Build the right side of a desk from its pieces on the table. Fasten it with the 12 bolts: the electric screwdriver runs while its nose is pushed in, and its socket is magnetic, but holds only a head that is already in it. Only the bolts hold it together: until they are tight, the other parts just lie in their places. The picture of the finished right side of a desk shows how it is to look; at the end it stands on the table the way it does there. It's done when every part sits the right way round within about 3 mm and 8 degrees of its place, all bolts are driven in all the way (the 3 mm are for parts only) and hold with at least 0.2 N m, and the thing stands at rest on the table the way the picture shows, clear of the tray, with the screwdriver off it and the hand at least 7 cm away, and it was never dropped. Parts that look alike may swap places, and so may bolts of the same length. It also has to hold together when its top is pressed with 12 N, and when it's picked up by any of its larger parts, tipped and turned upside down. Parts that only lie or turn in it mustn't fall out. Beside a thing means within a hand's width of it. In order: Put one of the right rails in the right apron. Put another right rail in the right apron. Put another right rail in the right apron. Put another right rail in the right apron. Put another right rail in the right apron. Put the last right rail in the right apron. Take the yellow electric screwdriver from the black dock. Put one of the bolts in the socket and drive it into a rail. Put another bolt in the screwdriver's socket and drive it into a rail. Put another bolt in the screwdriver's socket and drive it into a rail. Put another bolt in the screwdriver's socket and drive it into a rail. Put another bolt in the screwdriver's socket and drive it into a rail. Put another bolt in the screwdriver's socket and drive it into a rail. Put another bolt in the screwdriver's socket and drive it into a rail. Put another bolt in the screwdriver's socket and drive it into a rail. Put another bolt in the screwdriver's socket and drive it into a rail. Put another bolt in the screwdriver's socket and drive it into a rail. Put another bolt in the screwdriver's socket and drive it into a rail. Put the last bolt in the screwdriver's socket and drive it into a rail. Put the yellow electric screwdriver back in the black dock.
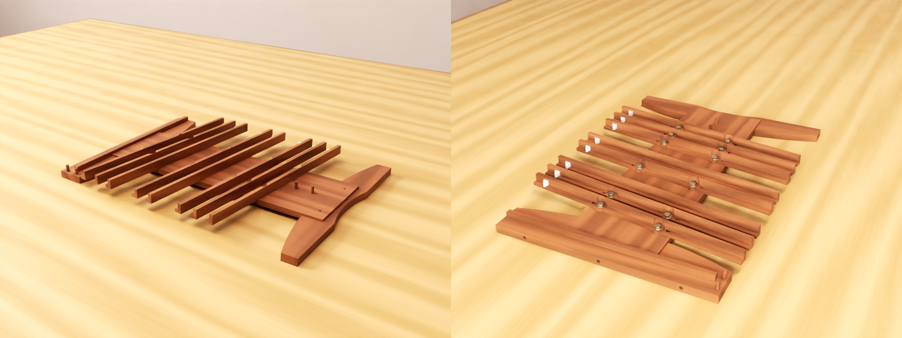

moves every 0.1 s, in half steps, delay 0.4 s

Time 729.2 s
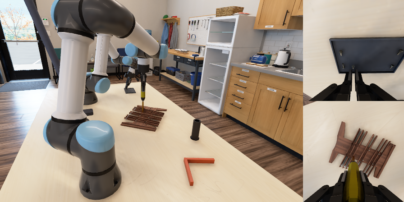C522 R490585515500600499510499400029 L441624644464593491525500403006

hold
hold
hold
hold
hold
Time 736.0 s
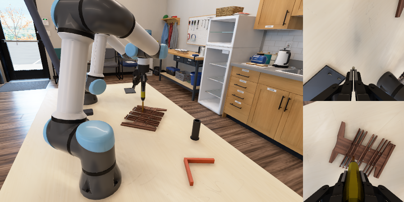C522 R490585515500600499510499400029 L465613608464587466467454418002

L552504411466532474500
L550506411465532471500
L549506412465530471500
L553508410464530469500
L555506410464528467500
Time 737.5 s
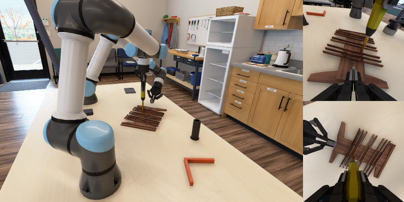C522 R490585515500600499510499400029 L506616537473559424404487524002

L500514500
L500508500
L500506500
L500506500
hold
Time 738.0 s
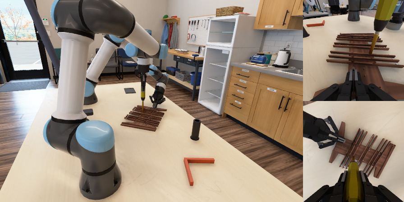C522 R490585515500600499510499400029 L510622530475554420405500530002

hold
hold
hold
hold
hold
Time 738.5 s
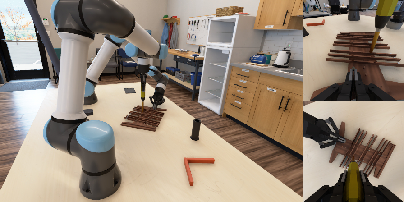C522 R490585515500600499510499400029 L510624530475554420404500530002

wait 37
R500504500
R501494498
R499484497
R497476497
R498460504
R502446516
R505444533 L499498502
R511456559 L498482505
R515470581 L489470519
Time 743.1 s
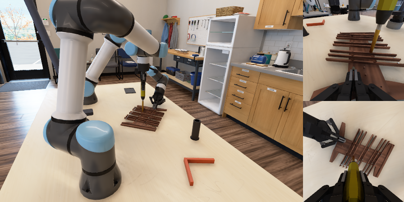C522 R489582515500600500510500400029 L510624530475554420404500530002

R516474588501500498500 L473472547
R515476585501500498500 L461480568
R515478574 L460486572
R513480565 L461488568
R510482552 L466492557
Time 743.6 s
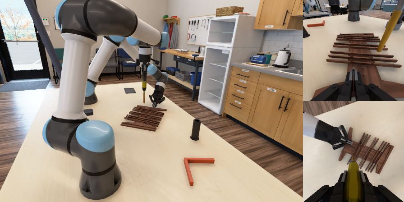C522 R491570527500600499510499400029 L509620532476555420404500529002

R508486543 L473492547
R506490531501500498500 L482494531
R503494519 L489496519
L494500508
R501500503 L498500504
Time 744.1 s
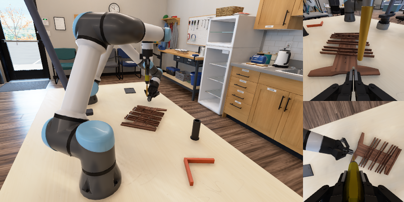C522 R495564546501600499510499400029 L499616549476554420404501529002

hold
R500498500
hold
hold
hold
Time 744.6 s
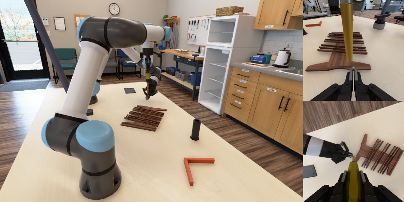C522 R496563551502600499510499400029 L496615554475554420404500529002

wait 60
R500498500500502500500
R497504501500516500500
R494510504500534500500
R492514503500546500500
R494516504500552500500
